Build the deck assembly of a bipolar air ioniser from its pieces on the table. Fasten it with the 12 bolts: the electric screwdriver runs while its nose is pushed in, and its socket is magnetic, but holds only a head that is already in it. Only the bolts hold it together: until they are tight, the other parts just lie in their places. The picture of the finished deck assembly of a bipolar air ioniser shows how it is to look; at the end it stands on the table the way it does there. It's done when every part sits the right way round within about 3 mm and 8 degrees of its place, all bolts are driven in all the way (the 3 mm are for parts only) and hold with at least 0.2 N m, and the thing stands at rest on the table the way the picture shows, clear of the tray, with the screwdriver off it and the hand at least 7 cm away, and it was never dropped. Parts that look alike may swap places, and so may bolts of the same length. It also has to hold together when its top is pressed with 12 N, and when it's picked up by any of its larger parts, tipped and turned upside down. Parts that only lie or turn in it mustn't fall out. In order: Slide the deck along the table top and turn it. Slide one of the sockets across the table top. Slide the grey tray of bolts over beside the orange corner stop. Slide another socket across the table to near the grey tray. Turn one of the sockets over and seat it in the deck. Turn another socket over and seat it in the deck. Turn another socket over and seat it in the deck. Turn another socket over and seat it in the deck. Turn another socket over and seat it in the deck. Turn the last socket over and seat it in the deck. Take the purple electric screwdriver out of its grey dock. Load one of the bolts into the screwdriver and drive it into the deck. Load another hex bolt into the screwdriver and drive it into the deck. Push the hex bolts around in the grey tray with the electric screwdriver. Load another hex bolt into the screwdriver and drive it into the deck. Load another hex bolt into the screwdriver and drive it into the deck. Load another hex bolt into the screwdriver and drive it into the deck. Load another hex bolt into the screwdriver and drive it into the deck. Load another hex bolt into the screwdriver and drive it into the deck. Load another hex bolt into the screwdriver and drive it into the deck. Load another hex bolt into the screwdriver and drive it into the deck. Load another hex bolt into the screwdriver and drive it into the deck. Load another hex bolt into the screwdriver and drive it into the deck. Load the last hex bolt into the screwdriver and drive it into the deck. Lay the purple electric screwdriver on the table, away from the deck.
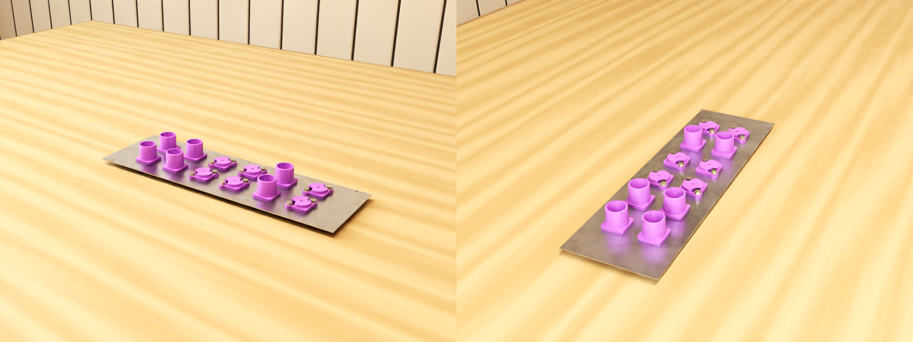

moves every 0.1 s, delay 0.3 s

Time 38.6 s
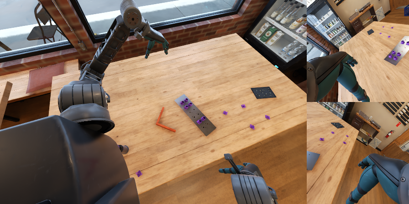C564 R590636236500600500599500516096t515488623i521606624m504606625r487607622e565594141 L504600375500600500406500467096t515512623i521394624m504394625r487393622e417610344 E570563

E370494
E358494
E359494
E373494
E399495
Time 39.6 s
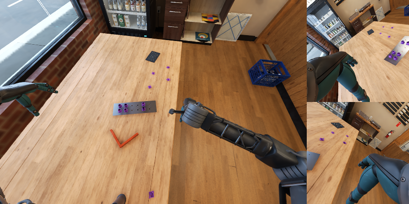C561 R543638309500600500535500594096t515488623i521606624m504606625r487607622e614597240 L380603304500600500482500402096t515512623i521394624m504394625r487393622e364612213 E509561

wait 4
Rm500498500
Ri498500500m500481499r500489501
Ri496500500m500456486r500458494
Ri495500500m502446462r502437467
Rm502461457r503451448
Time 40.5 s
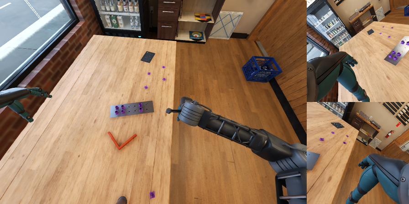C560 R538638317500600500530500595096t515488623i521606624m504600625r488604622e613597252 L375603303500600500487500401096t515512623i521394624m504394625r487393622e365612211 E508561

Ri498500500m502484470r502480459
Rr501497481
Rm500499494r500499493
Rm500500496r500500495
Rm500500497
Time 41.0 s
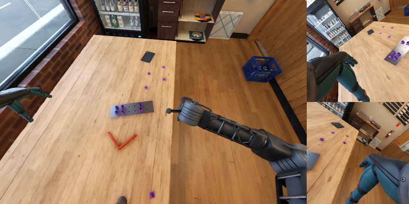C560 R538638317500600500530500595071t515488623i515605624m506544579r490540571e613597252 L375603303500600500487500401096t515512623i521394624m504394625r487393622e365612211 E508561

R499500500
R485502504500497500500
R468505510500493500500
R456506515500491500500
R451506516500490500500t500503501i500497501e465504525
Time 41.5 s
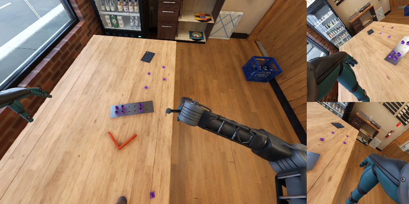C560 R536639318500600500528500596072t515488623i515606624m506543575r490540566e611597253 L376603303500600500487500401096t515512623i521394624m504394625r487393622e365612211 E508561

R450508517500490500500t500506502i500494502m500500499r500501499
R450510517500490500500t500517504i500483504m500500497r500500497
R453511515501491500500t500529504i500472504m500500497r500500497e464503518
R456512513501491501500t501532502i501469502m500500497r500500497
R462513511500492501500t501521500i501480500m500500497r500500497
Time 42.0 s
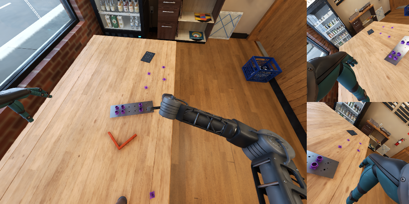C560 R510643326501600500510500599060t515495625i515597626m506543573r490540565e591601266 L376603303500600500487500401096t515512623i521394624m504394625r487393622e365612211 E508561

R468513509500493500500t499481497i499519497m500500503r500500502
R471512508501494500500t499490497i499510497m500499503r500500504
R473512509501495501500t499485498i499498497m500500504
R474512509500495501500t500499498i500499498e477500504
R474511509500495500500t500506499i500494499
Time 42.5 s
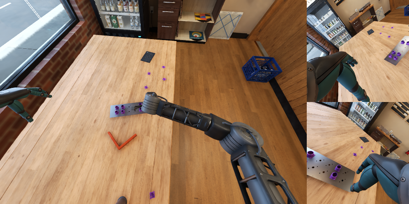C560 R490649332501600500496500600039t515509626i515584627m506543573r490540564e575602271 L375602303500600500487500401096t515512623i521394624m504394625r487393622e365612212 E508561

R475511508500495500500t500508499i500488500
R476511507500495501500t500511500i500488500
R484507504501496501500t500511500i500495500
Rt500511500i500497500
Rt500501499i500496499
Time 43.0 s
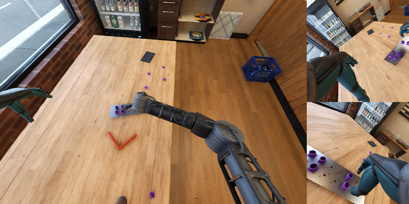C560 R476656337500600499487501599025t515516624i515568626m506543574r490540566e562603273 L375603303500600500487500401096t515512623i521394624m504394625r487393622e365613211 E508561

R501500500t501509498i502486497m500500498r500500498
Rt502519494i504478492m500500497r500500497
Rt502525492i504477490m500500497r500500497
Rt499493502i498512503m500500499r500500499
Rt499490504i497517506m500500502r500500503
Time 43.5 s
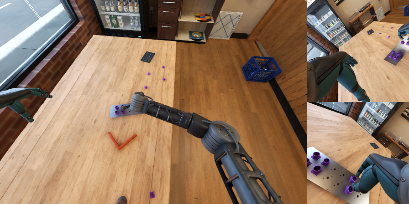C560 R474657337500600500485499599001t516532622i517553622m506543573r490540564e561604273 L375603303500600500487500401096t515512623i521394624m504394625r487393622e365612211 E508561

hold
Rm500500502
hold
hold
hold
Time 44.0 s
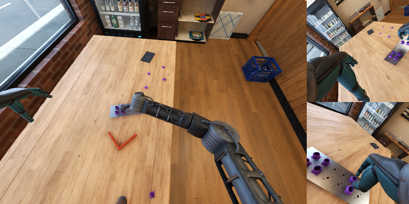C560 R474657337500600500485499599011t515528625i515565626m506543574r490540566e561604273 L375603303500600500487500401096t515512623i521394624m504394625r487393622e365612211 E508561

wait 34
R502506499
R504515498499501500500
R504519498
R502515499
R501510500
R501506500
R500505500
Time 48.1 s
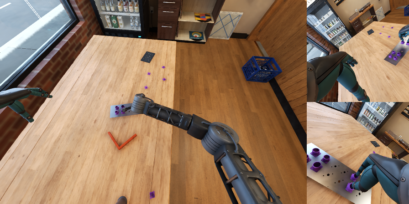C560 R475663336500600499486501599011t515528625i515565626m506543574r490540566e561607271 L375603303500600500487500401096t515512623i521394624m504394625r487393622e365612211 E508561

R500505499
hold
R500502499
hold
hold
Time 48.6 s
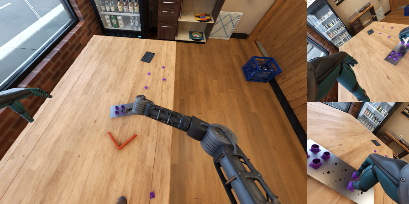C560 R476666336500600500486500599010t515530624i515565626m506543574r490540566e561608271 L375603303500600500487500401096t515512623i521394624m504394625r487393622e365613211 E508561

hold
Rt500498501
hold
Rt500497500
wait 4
R501501500
R505501500500499500500t500499501e506497502
R511500501
R518500503500499500500
